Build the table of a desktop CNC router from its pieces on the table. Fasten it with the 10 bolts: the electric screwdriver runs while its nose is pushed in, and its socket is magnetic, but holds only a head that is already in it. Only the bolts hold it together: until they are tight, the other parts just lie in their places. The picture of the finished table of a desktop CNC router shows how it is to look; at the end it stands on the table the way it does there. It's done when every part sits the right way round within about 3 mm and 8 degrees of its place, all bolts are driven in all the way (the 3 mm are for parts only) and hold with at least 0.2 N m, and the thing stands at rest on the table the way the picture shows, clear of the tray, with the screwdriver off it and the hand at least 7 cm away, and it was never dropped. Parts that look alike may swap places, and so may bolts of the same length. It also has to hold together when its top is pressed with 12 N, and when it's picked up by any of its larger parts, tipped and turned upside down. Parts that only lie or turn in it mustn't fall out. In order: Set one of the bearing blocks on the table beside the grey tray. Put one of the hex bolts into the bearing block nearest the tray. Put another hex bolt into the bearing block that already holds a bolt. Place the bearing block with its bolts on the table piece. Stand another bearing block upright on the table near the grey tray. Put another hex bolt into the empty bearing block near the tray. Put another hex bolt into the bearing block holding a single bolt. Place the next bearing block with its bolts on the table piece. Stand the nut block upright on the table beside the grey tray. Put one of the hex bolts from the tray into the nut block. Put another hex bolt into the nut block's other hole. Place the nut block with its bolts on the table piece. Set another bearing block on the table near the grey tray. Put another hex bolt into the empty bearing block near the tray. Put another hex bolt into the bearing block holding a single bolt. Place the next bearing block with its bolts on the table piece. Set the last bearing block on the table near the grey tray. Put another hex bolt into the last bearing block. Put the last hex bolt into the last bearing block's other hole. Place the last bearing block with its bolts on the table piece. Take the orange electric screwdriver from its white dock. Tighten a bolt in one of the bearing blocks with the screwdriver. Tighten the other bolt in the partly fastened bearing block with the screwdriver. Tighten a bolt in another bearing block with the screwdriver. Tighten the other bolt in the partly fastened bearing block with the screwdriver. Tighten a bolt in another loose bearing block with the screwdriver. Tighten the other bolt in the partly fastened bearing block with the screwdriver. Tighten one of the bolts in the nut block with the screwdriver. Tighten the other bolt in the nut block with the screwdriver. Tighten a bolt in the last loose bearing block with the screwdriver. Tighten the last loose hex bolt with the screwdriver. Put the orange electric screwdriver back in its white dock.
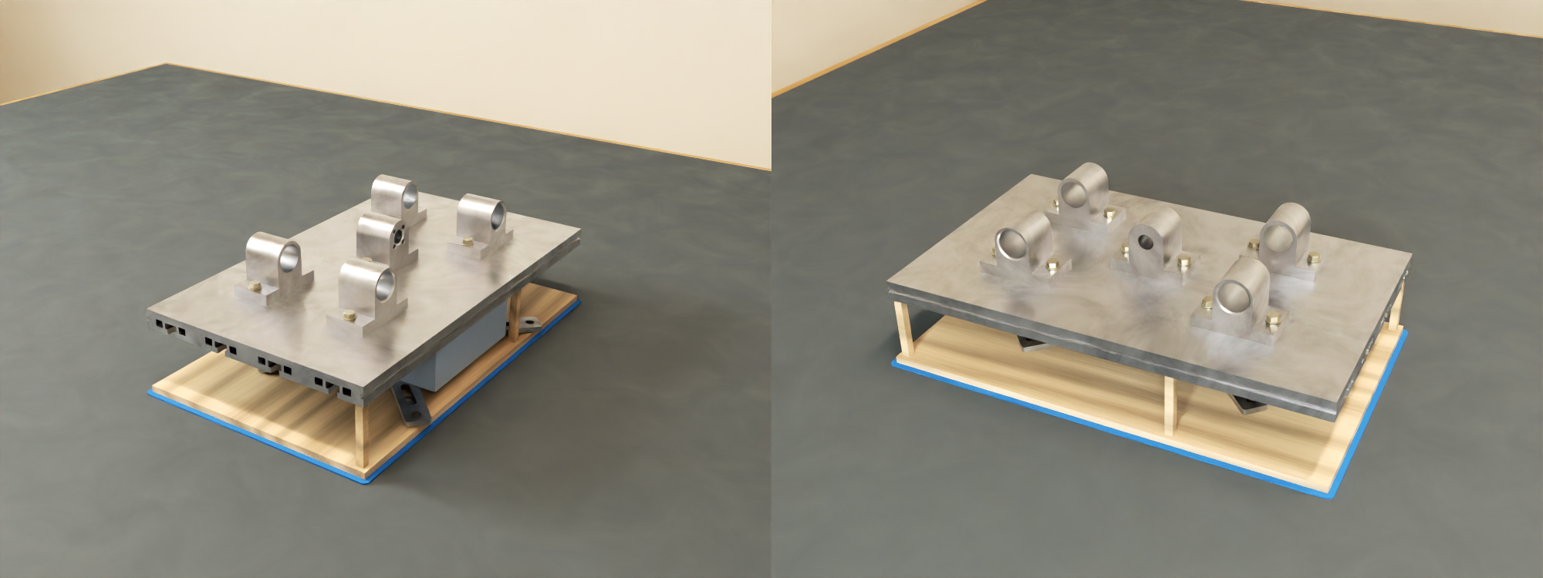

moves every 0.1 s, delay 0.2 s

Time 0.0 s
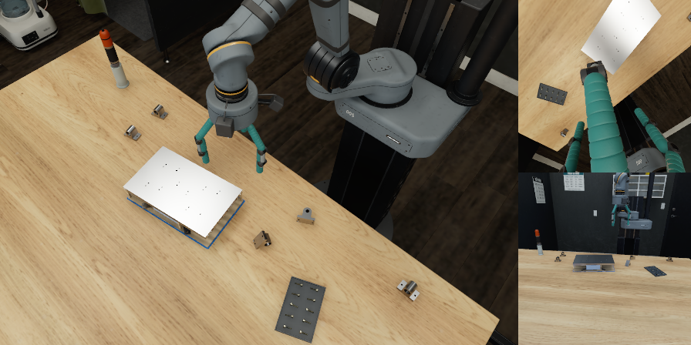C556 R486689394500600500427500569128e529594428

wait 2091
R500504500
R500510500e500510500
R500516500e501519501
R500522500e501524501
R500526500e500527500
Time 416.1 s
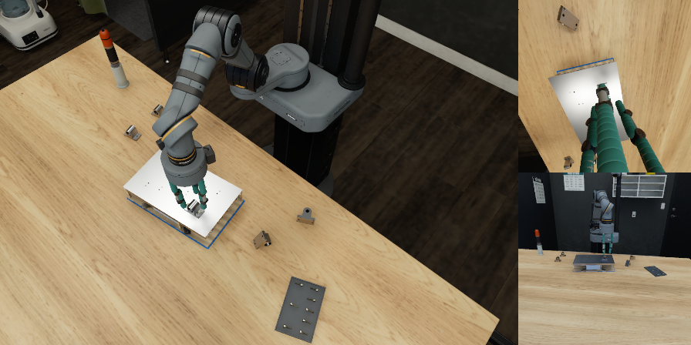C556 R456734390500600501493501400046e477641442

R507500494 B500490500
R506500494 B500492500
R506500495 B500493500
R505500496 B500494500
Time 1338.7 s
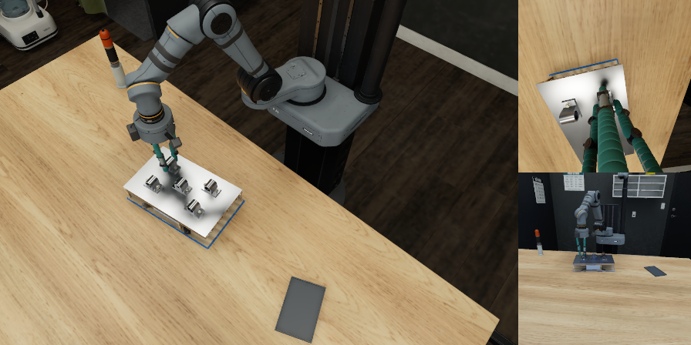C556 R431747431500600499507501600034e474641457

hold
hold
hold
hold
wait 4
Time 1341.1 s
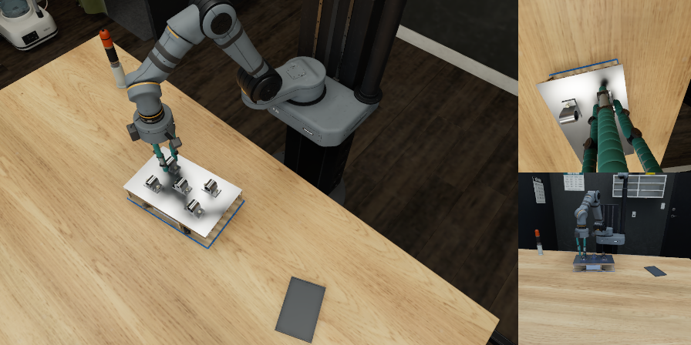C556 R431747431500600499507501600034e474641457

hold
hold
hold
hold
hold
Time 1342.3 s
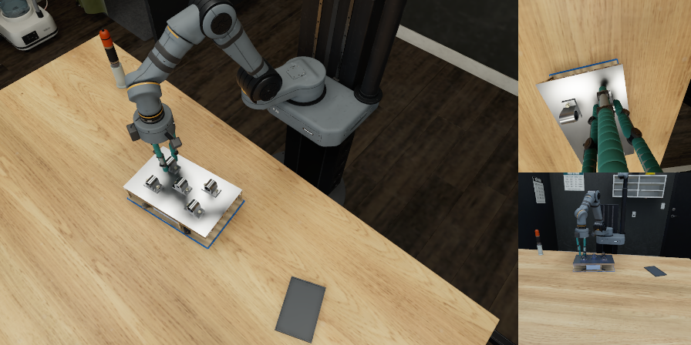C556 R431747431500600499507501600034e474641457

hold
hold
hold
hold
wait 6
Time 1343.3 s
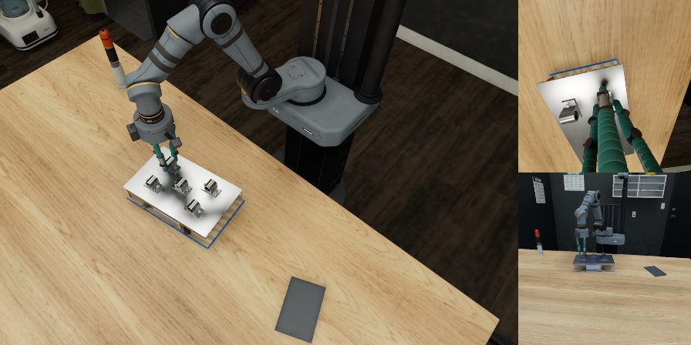C556 R431747431500600499507501600034e474641457

hold
hold
hold
hold
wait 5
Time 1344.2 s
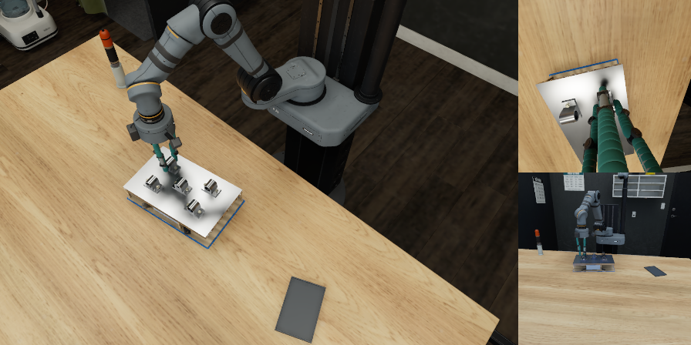C556 R431747431500600499507501600034e474641457

hold
hold
hold
hold
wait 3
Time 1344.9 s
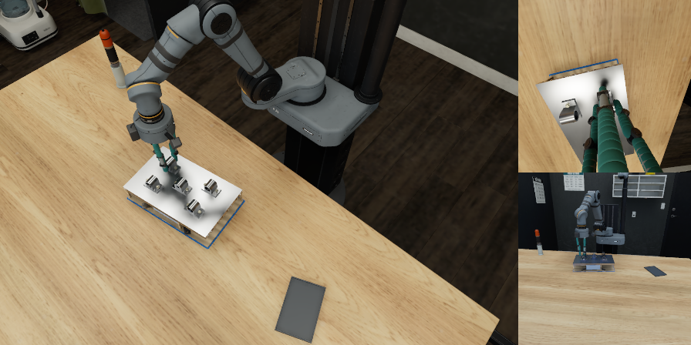C556 R431747431500600499507501600034e474641457

hold
hold
hold
hold
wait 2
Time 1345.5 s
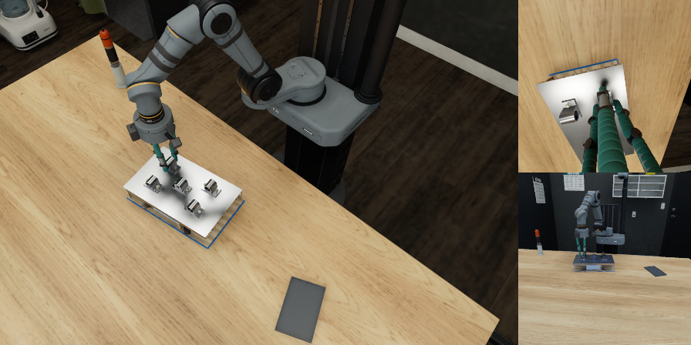C556 R431747431500600499507501600034e474641457

hold
hold
hold
hold
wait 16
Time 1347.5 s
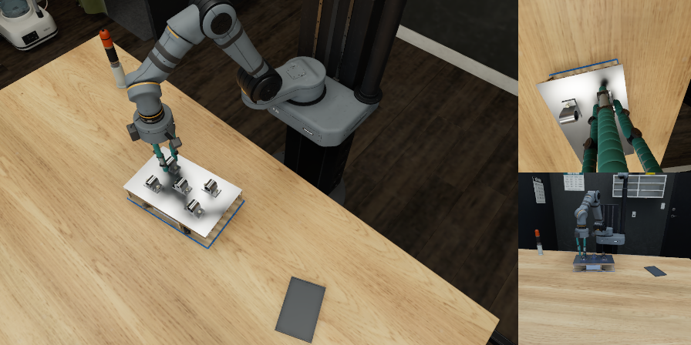C556 R431747431500600499507501600034e474641457

hold
hold
hold
hold
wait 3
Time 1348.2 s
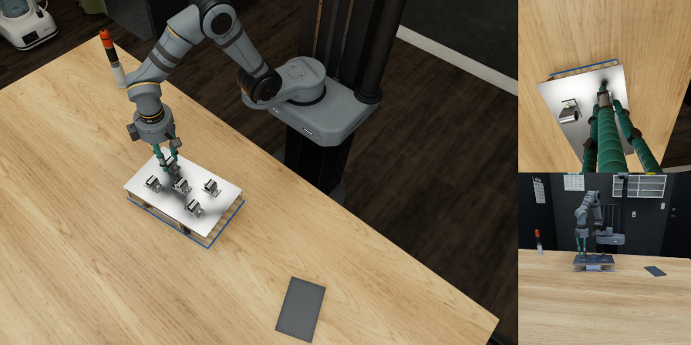C556 R431747431500600499507501600034e474641457

hold
hold
hold
hold
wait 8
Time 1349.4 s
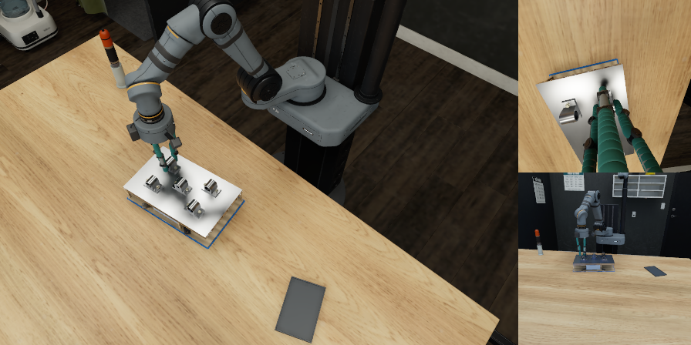C556 R431747431500600499507501600034e474641457

hold
hold
hold
hold
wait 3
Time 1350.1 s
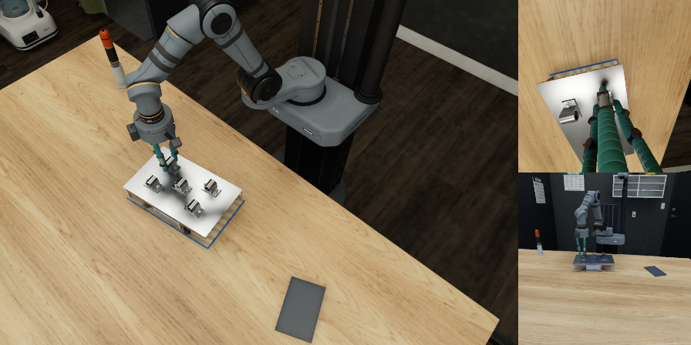C556 R431747431500600499507501600034e474641457

hold
hold
hold
hold
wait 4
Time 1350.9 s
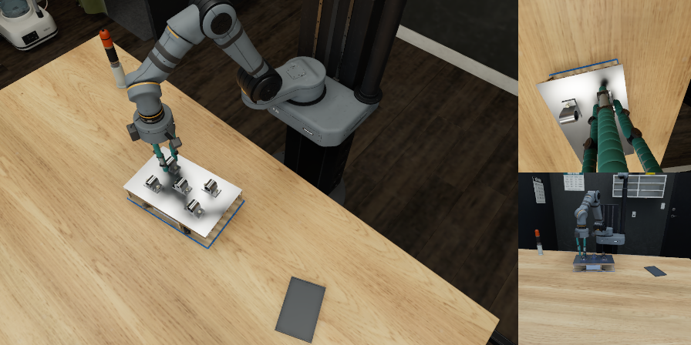C556 R431747431500600499507501600034e474641457

hold
hold
hold
hold
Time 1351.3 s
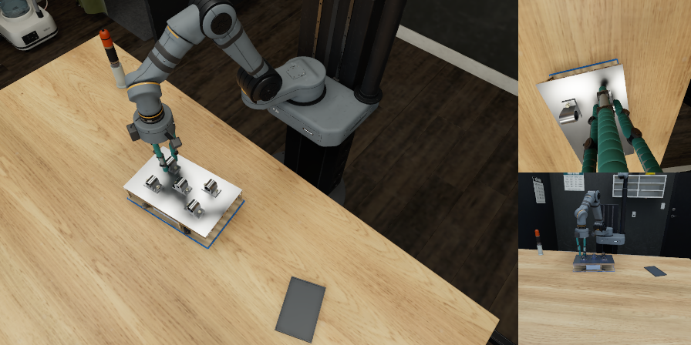C556 R431747431500600499507501600034e474641457

hold
hold
hold
hold
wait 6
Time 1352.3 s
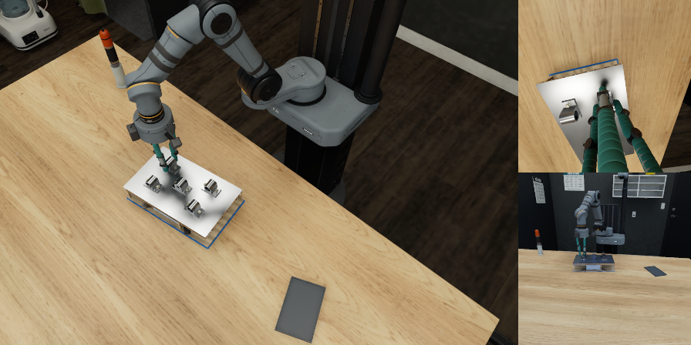C556 R431747431500600499507501600034e474641457

hold
hold
hold
hold
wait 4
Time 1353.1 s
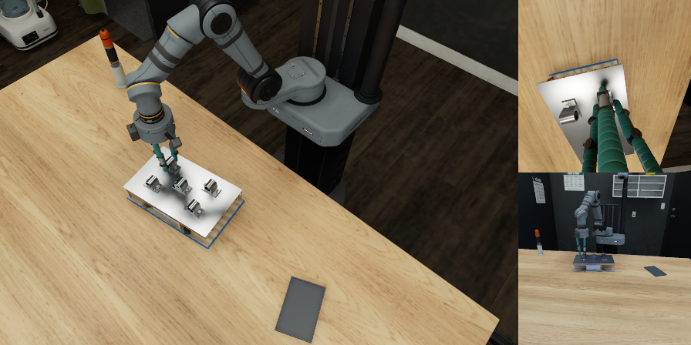C556 R431747431500600499507501600034e474641457

hold
hold
hold
hold
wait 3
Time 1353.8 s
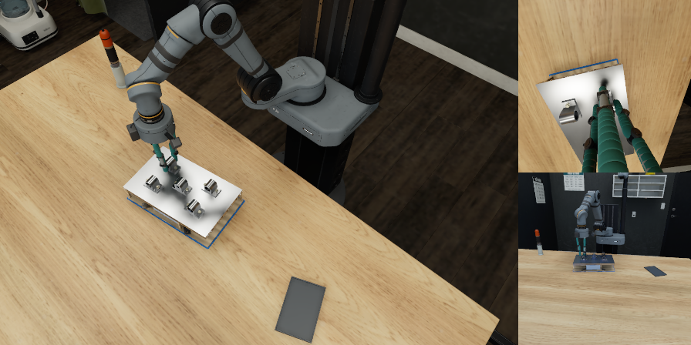C556 R431747431500600499507501600034e474641457

hold
hold
hold
hold
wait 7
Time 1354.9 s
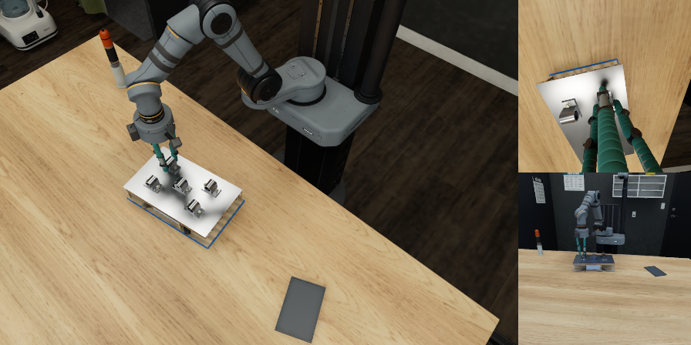C556 R431747431500600499507501600034e474641457

hold
hold
hold
hold
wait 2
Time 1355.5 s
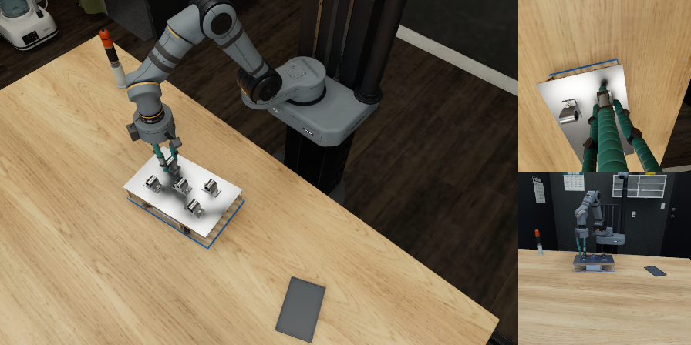C556 R431747431500600499507501600034e474641457

hold
hold
hold
hold
hold
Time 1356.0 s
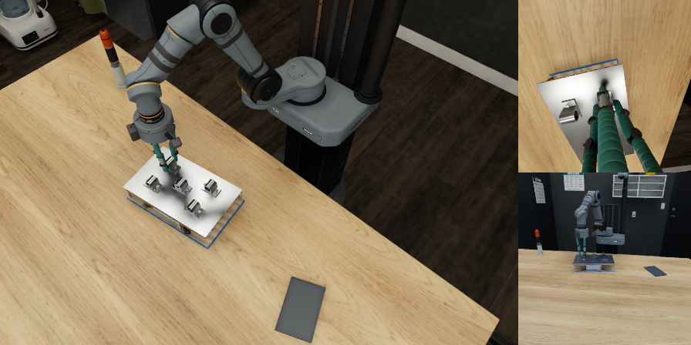C556 R431747431500600499507501600034e474641457

hold
hold
hold
hold
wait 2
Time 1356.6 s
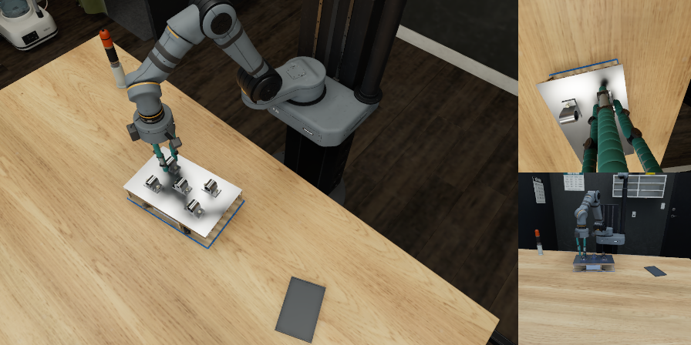C556 R431747431500600499507501600034e474641457

hold
hold
hold
hold
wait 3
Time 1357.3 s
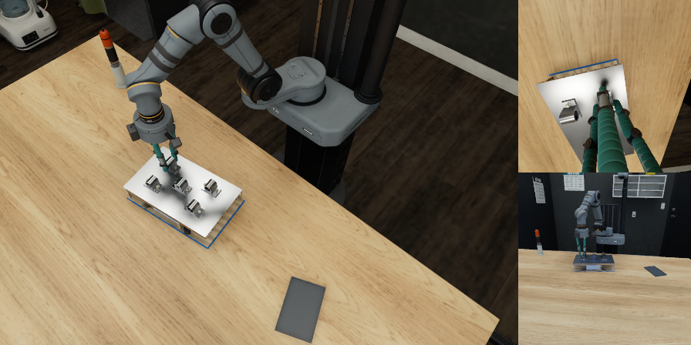C556 R431747431500600499507501600034e474641457

hold
hold
hold
hold
hold
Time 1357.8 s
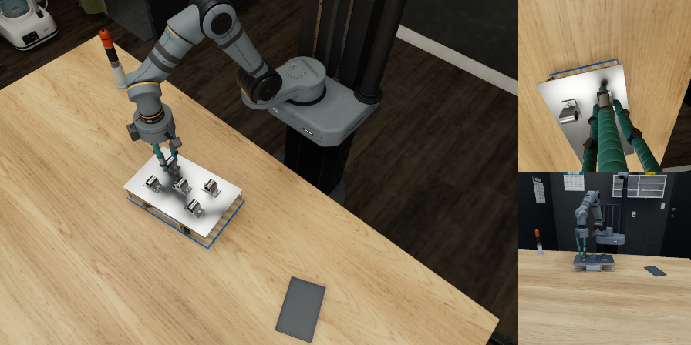C556 R431747431500600499507501600034e474641457

hold
hold
hold
hold
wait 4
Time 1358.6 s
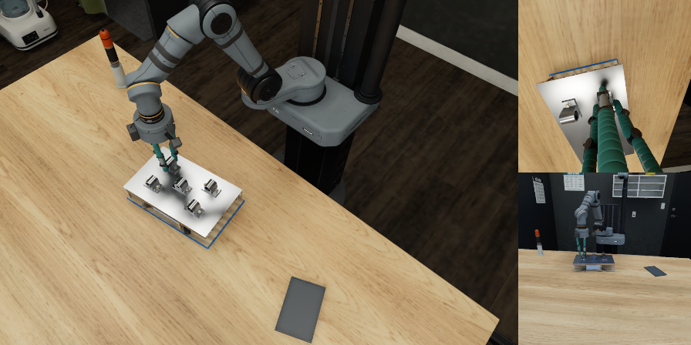C556 R431747431500600499507501600034e474641457

hold
hold
hold
hold
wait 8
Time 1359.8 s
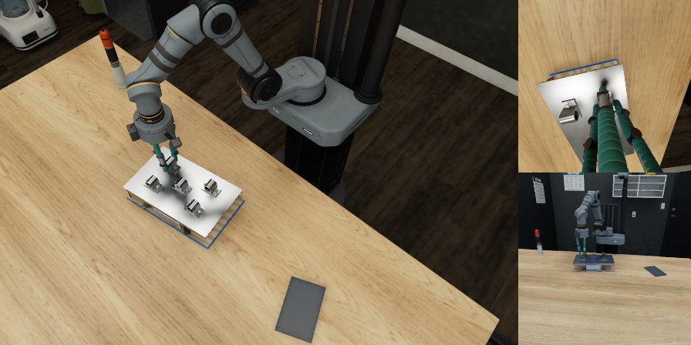C556 R431747431500600499507501600034e474641457

hold
hold
hold
hold
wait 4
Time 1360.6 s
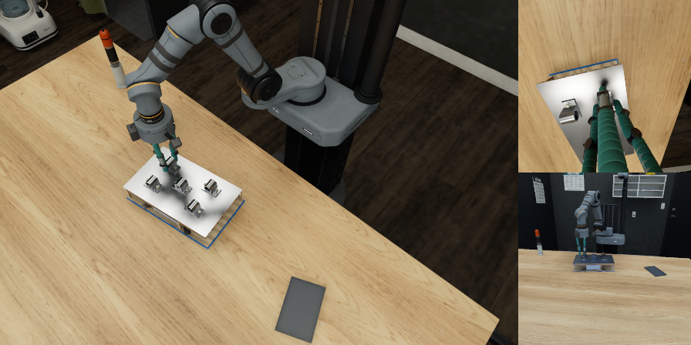C556 R431747431500600499507501600034e474641457

hold
hold
hold
hold
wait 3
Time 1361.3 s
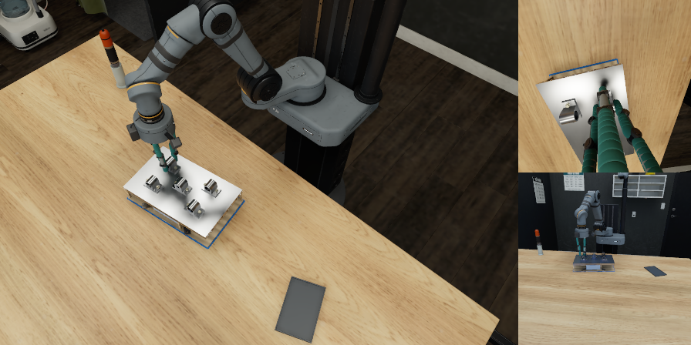C556 R431747431500600499507501600034e474641457

hold
hold
hold
hold
hold
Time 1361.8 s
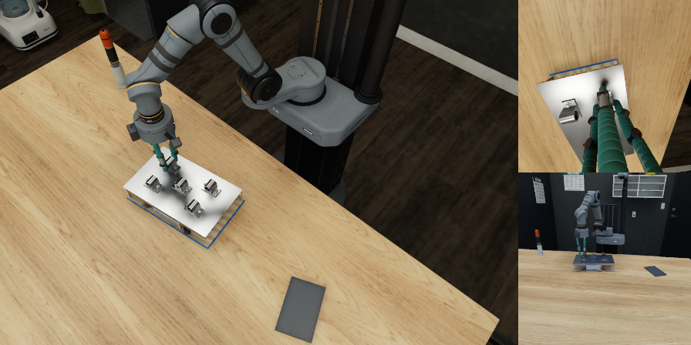C556 R431747431500600499507501600034e474641457

hold
hold
hold
hold
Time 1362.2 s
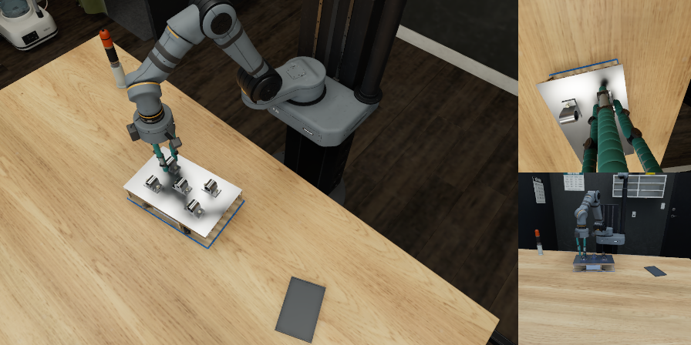C556 R431747431500600499507501600034e474641457

hold
hold
hold
hold
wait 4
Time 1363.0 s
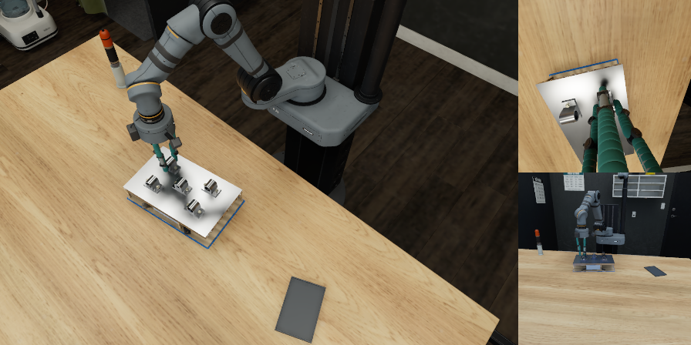C556 R431747431500600499507501600034e474641457

hold
hold
hold
hold
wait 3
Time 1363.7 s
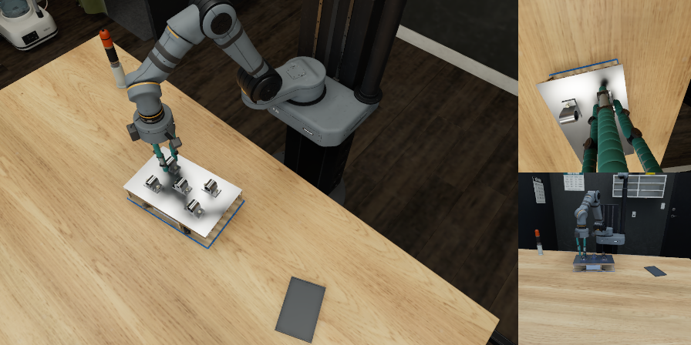C556 R431747431500600499507501600034e474641457

hold
hold
hold
hold
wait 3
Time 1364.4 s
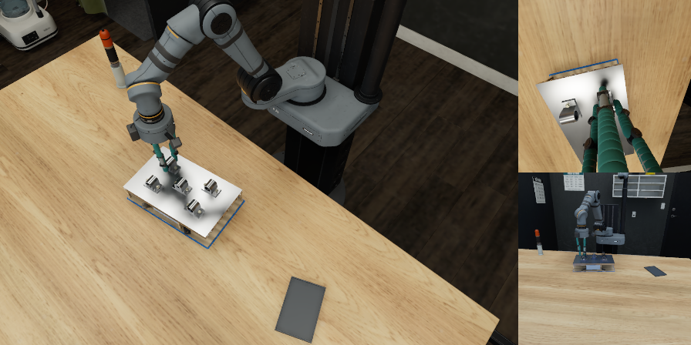C556 R431747431500600499507501600034e474641457

hold
hold
hold
hold
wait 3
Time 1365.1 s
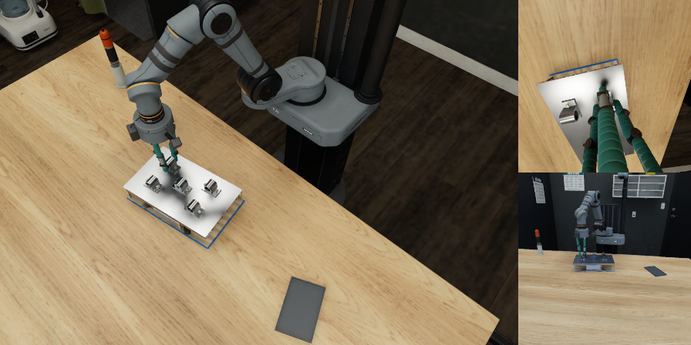C556 R431747431500600499507501600034e474641457

hold
hold
hold
hold
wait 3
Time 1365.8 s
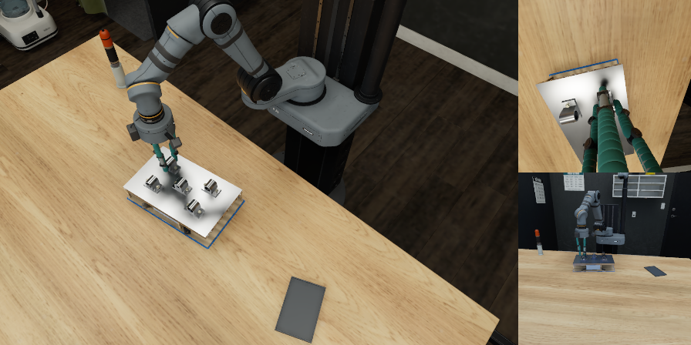C556 R431747431500600499507501600034e474641457

hold
hold
hold
hold
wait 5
